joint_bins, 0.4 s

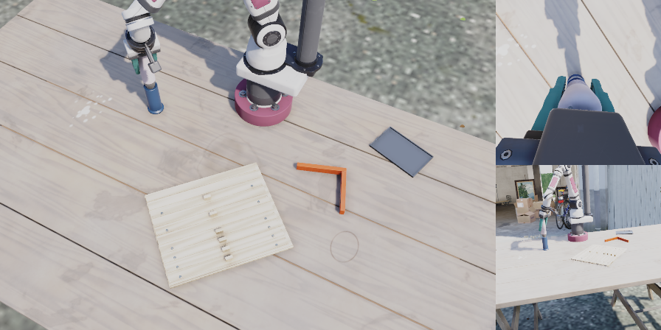R joints 47 13 126 -43 50 93, 152 -285 158, -22 -26 -94, -77 64 0, 35. Camera 862 392 1091, -49 -25 -83, -46 89 0

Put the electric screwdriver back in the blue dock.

128 130 129 128 124 131 82
